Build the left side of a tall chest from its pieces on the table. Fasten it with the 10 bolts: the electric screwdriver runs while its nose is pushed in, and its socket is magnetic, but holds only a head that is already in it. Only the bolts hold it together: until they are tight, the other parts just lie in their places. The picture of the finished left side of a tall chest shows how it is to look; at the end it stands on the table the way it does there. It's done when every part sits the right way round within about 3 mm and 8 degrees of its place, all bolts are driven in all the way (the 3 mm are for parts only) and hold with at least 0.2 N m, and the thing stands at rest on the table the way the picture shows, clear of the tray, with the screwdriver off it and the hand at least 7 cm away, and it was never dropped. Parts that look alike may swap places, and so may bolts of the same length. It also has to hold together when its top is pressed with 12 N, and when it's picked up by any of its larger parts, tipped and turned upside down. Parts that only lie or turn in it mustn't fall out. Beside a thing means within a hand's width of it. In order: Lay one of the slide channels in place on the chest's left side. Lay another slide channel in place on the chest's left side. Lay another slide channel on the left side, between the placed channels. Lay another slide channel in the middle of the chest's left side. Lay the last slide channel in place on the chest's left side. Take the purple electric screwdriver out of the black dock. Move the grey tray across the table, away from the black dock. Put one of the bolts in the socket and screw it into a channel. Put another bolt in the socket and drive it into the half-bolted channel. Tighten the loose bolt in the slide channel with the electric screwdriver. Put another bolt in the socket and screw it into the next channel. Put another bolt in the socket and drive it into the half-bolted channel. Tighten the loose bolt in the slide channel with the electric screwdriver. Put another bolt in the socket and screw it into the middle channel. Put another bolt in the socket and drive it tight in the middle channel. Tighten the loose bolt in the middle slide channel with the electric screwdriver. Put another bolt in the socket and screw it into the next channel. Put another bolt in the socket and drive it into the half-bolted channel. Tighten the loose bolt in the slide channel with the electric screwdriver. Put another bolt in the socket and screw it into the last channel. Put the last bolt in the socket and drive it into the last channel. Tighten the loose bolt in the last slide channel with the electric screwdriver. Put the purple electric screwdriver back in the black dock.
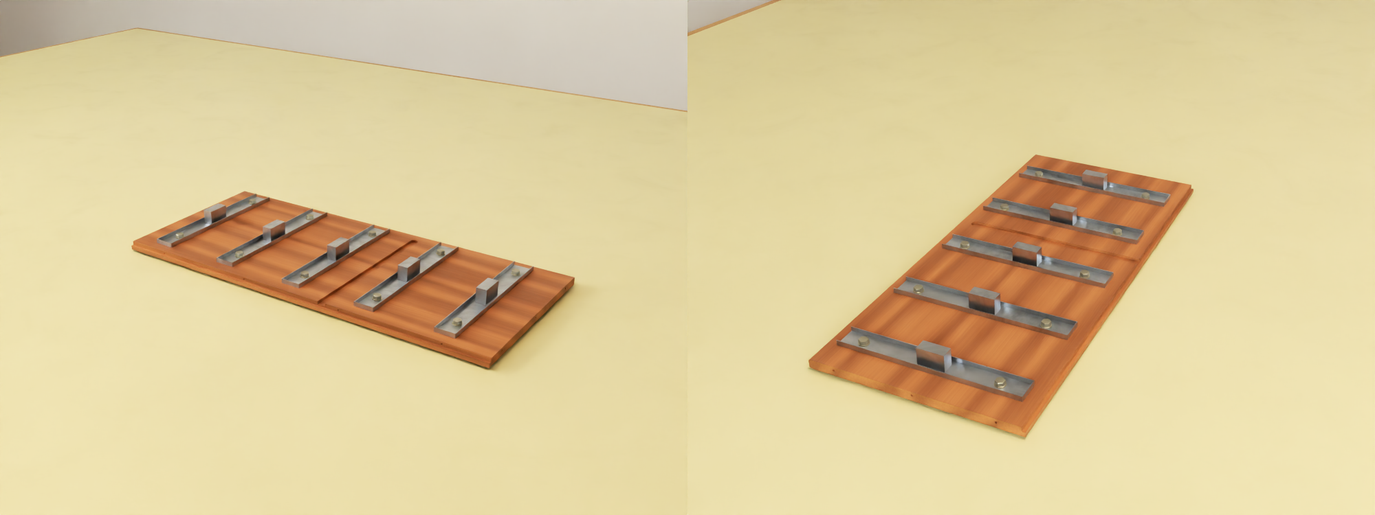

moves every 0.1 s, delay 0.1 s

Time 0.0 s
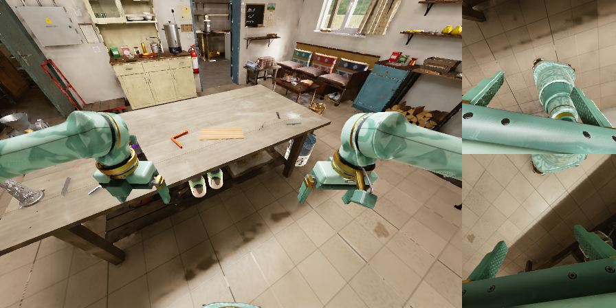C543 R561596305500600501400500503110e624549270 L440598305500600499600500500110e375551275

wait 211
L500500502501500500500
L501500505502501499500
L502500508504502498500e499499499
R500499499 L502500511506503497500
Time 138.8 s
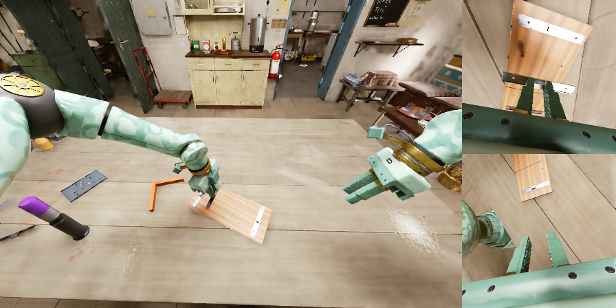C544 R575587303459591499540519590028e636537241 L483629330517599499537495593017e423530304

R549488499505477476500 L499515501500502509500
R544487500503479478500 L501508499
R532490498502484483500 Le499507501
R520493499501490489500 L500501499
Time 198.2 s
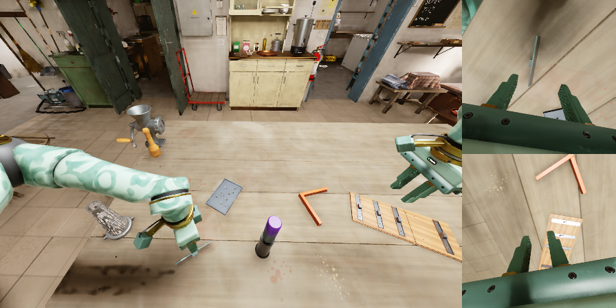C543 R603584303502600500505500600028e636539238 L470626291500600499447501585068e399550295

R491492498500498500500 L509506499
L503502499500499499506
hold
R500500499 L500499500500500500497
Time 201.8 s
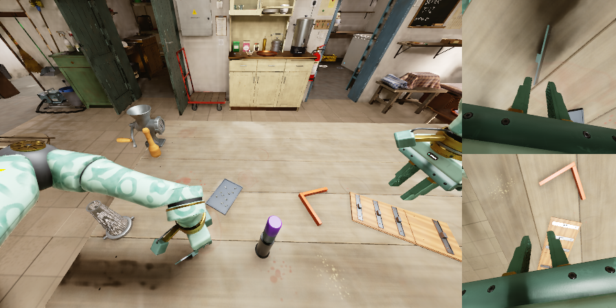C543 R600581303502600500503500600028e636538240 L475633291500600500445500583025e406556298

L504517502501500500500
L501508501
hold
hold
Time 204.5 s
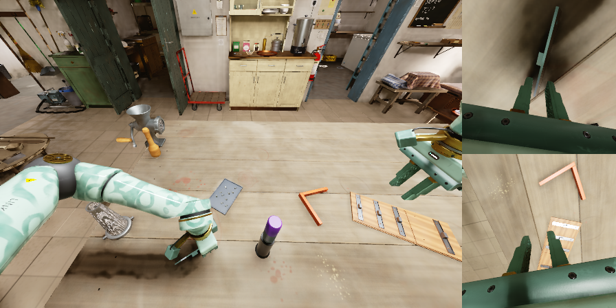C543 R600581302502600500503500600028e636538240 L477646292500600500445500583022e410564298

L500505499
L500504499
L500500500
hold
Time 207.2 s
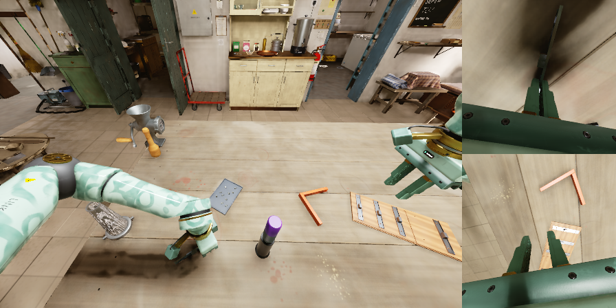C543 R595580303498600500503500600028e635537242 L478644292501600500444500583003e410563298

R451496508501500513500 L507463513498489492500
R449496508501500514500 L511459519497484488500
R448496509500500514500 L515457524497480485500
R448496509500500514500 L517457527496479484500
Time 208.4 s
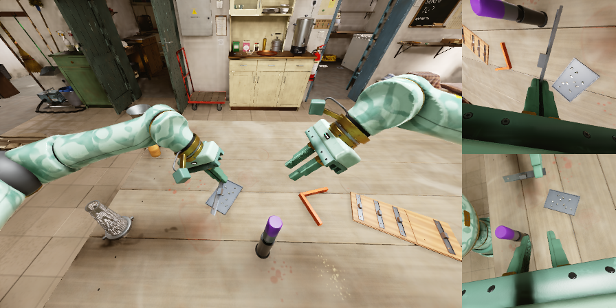C543 R533575313443582500502501600028e623539271 L495592321557582499419556518003e397556293

R454497507501500512500 L516484513493490491500
R459501505501501510500 L514497507497495495500
R468506503500501507500e485508515 L510504501499498498500
R478509502 L505505499500499499500
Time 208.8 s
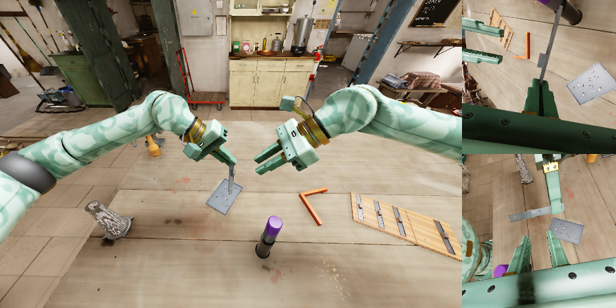C543 R513574316430572501502501600028e615545281 L501584327568574499426568500003e401558295

R486509501 L502503499
R492506500501500501500
hold
hold
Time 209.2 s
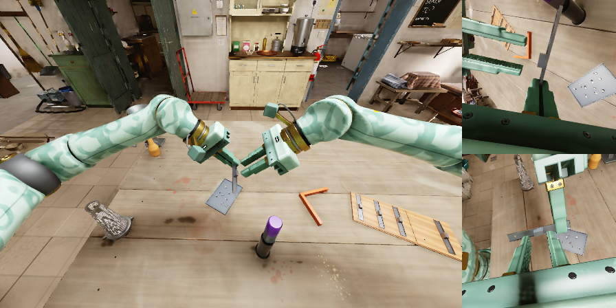C543 R506577317428569501502501600028e611546284 L503585327568573500427568499003e402560295

hold
hold
R500500499
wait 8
R497502500
R494506499501499500500
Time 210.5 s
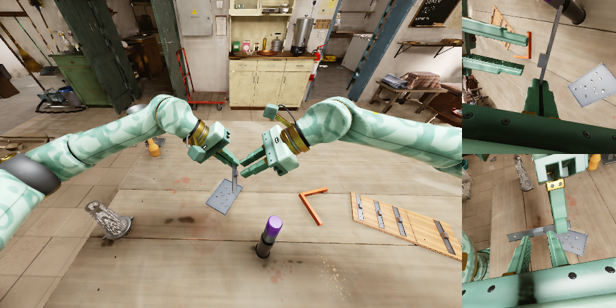C543 R506578317428569501502501600028e611547284 L503585327568573500427568499003e402560295

R492508499
R491508499
R492506499
R494505499
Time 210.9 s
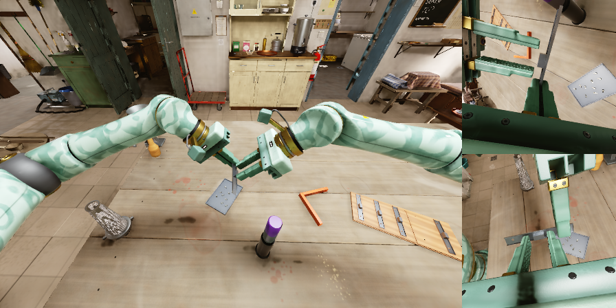C543 R503581317428569501501500600028e609548286 L503585327568573500427568499003e402560295

hold
hold
R500499500501500499472
hold
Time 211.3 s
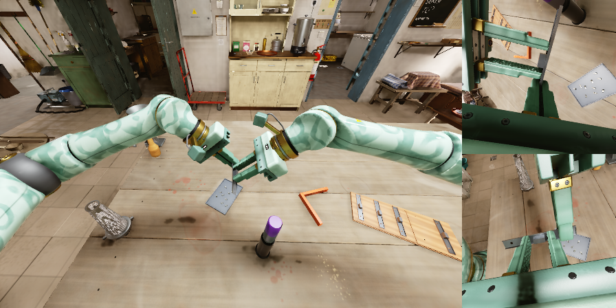C543 R502582317428569501501500600028e608549286 L503585327568573500427568499003e402560295

R500500499500500500500
hold
hold
hold
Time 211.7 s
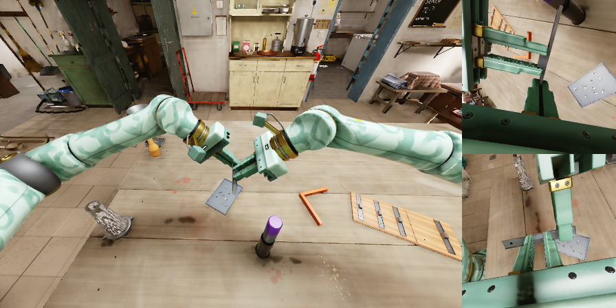C543 R502582317428569501501500600017e608549287 L503585327568573499427568499003e402560295

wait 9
L500499499500500500515
L500499499500500500509
hold
L497497500
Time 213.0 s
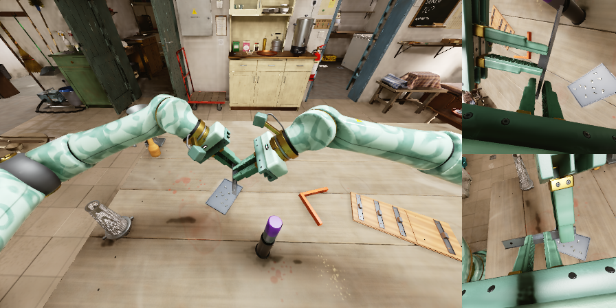C543 R502582316428569501501500600017e608549287 L503585327568573499427568499012e402560295

L494494500
L489489500
R500499500 L483484499501501500500
R502496500 L475484497503504502500
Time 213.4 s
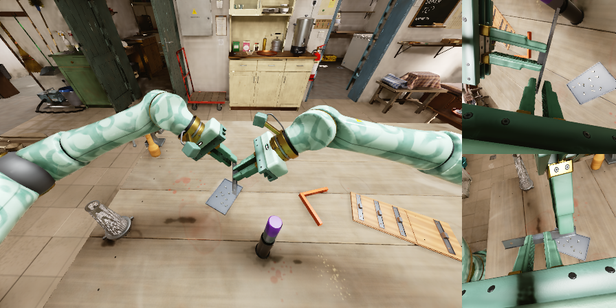C543 R502582316428569501501500600017e608549287 L499582327568573500427568499012e400558294

R506493499 L468489495506507504500
R514491499498501499500 L461494492509512507500
R522489499496504499500 L455500489512516510500
R532495498491510497500 L451502487514519511500
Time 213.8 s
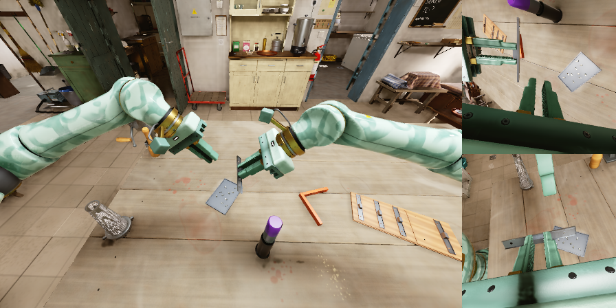C543 R506579317429570501503502600017e610547285 L485578325563578499423562516012e391553290

R540505495485515495500 L450502487514521511500
R545512495481519494500 L450502488512521512500
R547515495479522494500 L450503489511521512500
R548517495479523493500 L449503489511522512500
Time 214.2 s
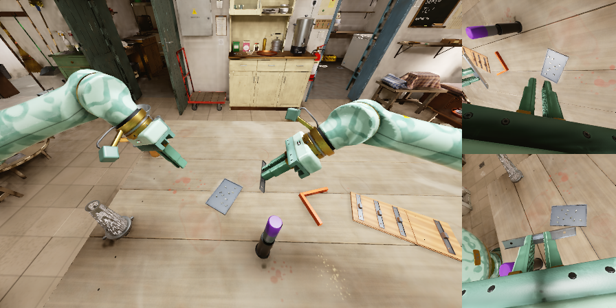C543 R523582315434575501527522594017e619546276 L464579320549587499424543549012e380547280

R549517495479524493500 L448502488510523512500
R548516496480525493500 L448502489509523512500
R548516496480525493500e514494474 L450503490508523512500
R548517496481525493500 L450503490507524512500
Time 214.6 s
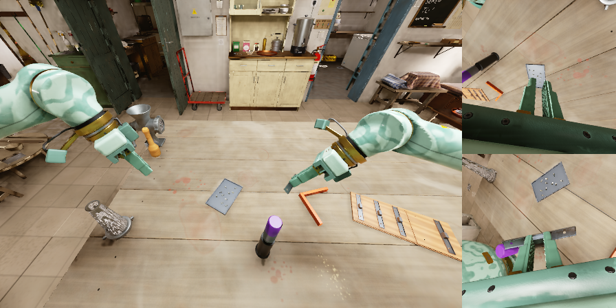C543 R544589314441581501560543568017e628545264 L442580315534594500440522577012e371542269

R549517496482526492500 L450502489506524513500
R550519497483527492500 L449502488505524513500
R550519498484527493500 L448501488504524512500
R549518498484527493500 L450502488503523512500
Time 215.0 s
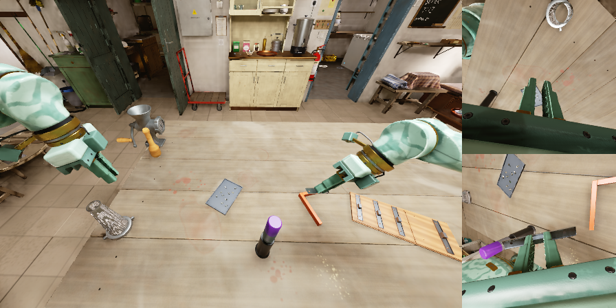C543 R565597313450586500583548528017e632545253 L420582311517599499468506595012e366539258

R548516497485528493500 L453502489502522512500
R549516496486528492500 L462502492501518510500
R549517496486528492500 L473501495501513507500
R549518496487529493500 L485501497500507504500
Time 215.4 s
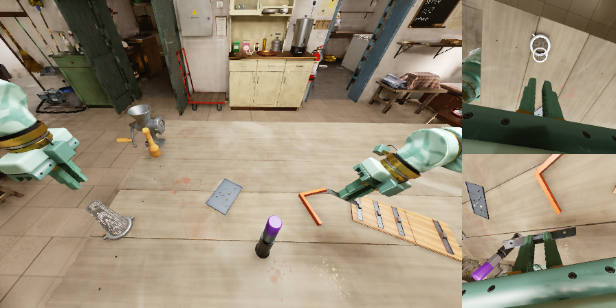C543 R585604312458591500589541482017e635545245 L403582307503600500496500600012e363539247

R549517496488529493500
R548517496489529492500
R548517496490530492500
R549516495491530492500
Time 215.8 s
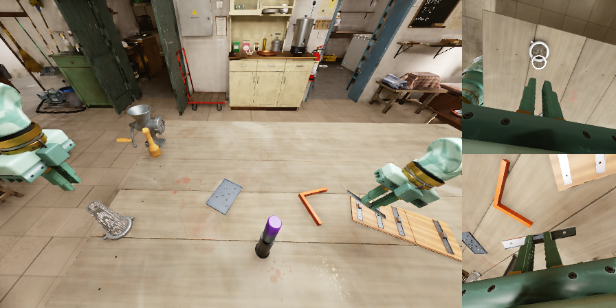C543 R606611310468595500576526440017e636545240 L400583306501600500500500600012e362539246

R550516495491530493500
R550515496492530493500
R550515497493530492500
R549514497494530492500
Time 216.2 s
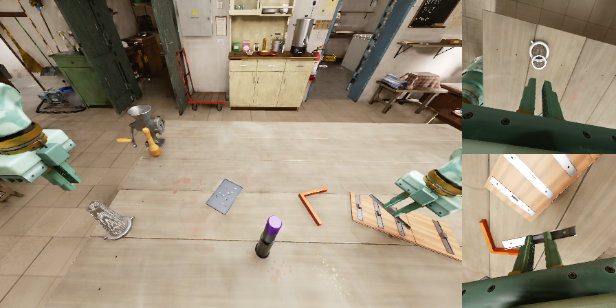C543 R627618308477597500543510410017e636546238 L400583306501600500500500600012e362539246

R549514497495531492500
R548515496496531492500
R547516497497531492500
R547516496497530492500
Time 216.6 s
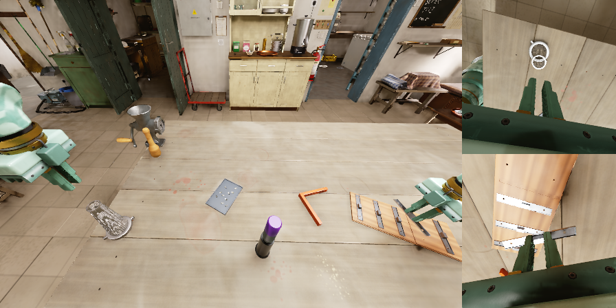C543 R648624306488599501499501400017e636547239 L400583306501600500500500600012e362539246

R547516496498529493500e497504514
R539516497499524494500
R528516499500518495500
R515515499500510497500
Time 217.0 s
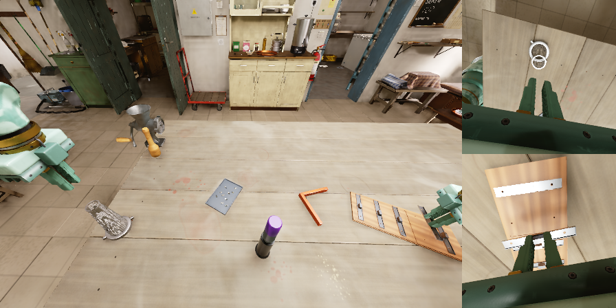C544 R665630304497600501461499408017e635549244 L400582306501600500500500600012e362539245

R506511500
R501506501500500499500
hold
hold
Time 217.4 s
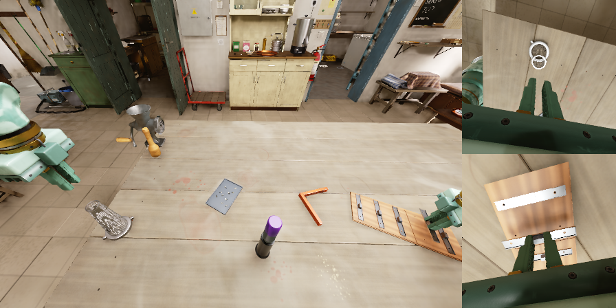C543 R668635305499600501456500410017e634551248 L400582306501600500500500600012e362539246

R500499499
hold
hold
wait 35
R499503500
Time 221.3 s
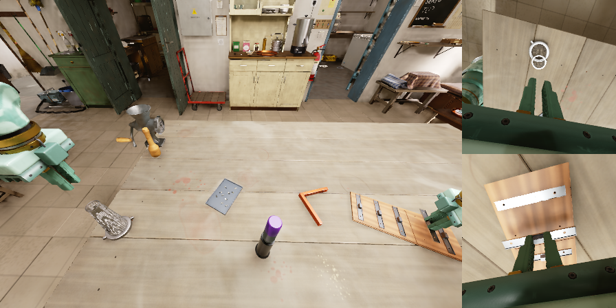C543 R668635305499600501456500410017e634551248 L400582306501600499500501600012e362539246

R499507500
R500510501
R499512501
R499511501499500500500
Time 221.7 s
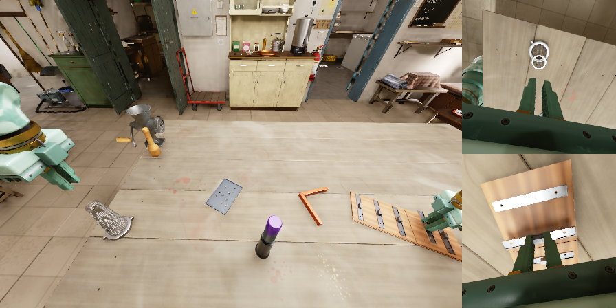C543 R667638305499600501456500410017e633552249 L400582306501600500500501600012e362539246

R500510500
R499507500
R500505499
R500503500
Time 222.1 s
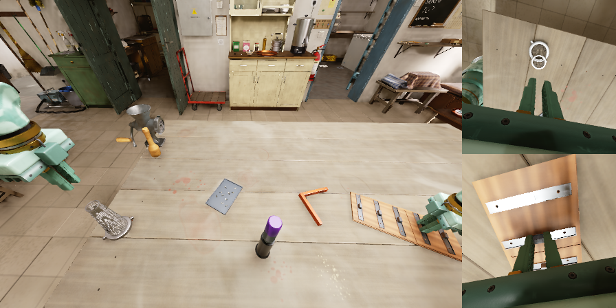C543 R667642305499600500456499410017e632555251 L400582306501600499500501600012e362539246

hold
R500500500
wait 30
R500500500500500501515
R500500500500500501511
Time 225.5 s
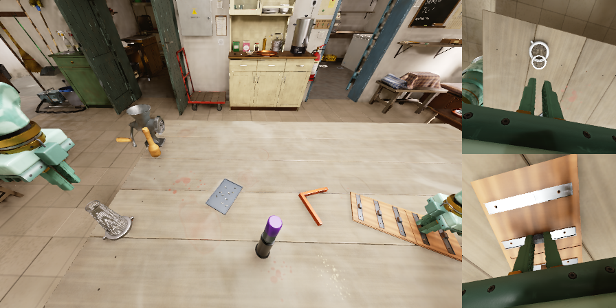C543 R667643305499600500456500410017e632555252 L400582306501600499500501600012e362539246

hold
hold
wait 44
L500499500500500500503
R500497500 L505499499500502500500
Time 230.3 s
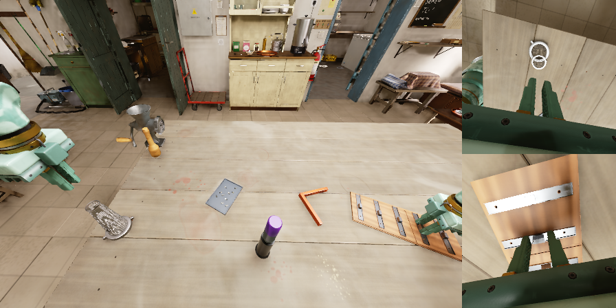C543 R667643305498600500456499410028e632556252 L400582306501600499500501600013e362539246

R500493500500500500505 L513500498500504500507
R498486500500497500500 L525500497500506500500
R495479499500492500506 L537499495500509500508e506494518
R489476498500482500500e507485483 L545500493500512500500
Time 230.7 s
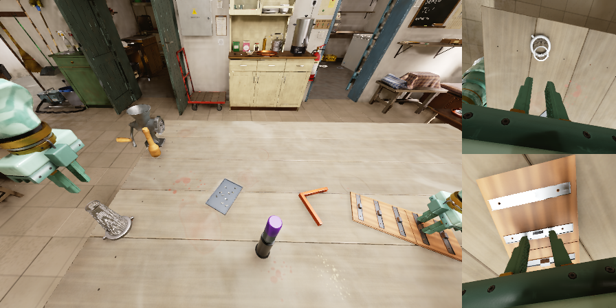C544 R667639305498600500459499409035e632554251 L408582305500600499506501600030e363539248

R482476498500472500508 L548501492500513499507e511493529
R477477498500464500500 L549502493500513499500
R474474500501460501507 L550498493501513499508
R472476498500458501500 L551500491500514499500
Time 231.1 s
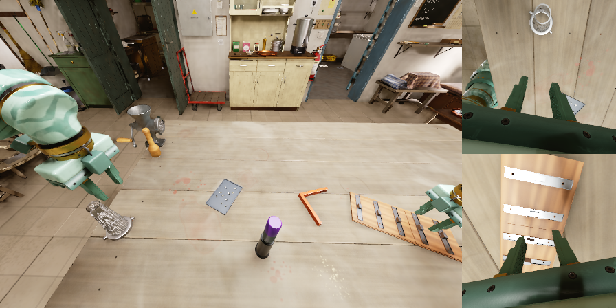C544 R659629305499600500501500400050e635548243 L428583302500600500525500597045e367537261

R472477498500457501507 L551499491500514500507
R472478498500457500500 L551500492500513500500
R471477499500458500507 L550500492500513499508
R471477499499458501500 L549500491500513499500
